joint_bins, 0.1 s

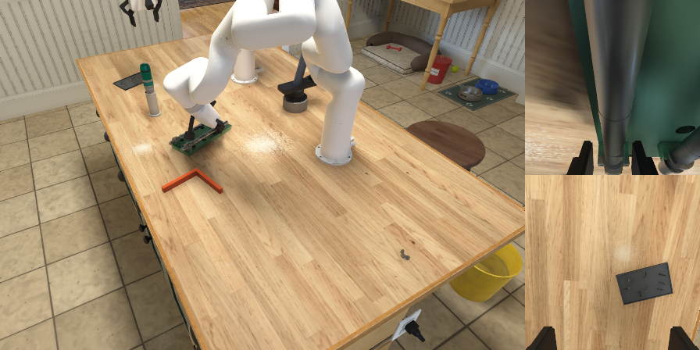R joints 23 -21 -43 125 -15 71 -108, 422 -499 270, -1 0 -100, 100 9 -1, 89. L joints -3 28 37 121 13 56 47, 366 30 50, -51 -21 -84, 38 -93 0, 34. Camera 769 1074 771, -38 -65 -66, -87 50 0

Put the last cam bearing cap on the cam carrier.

128 128 128 128 128 128 128 255 128 128 128 128 128 129 128 121
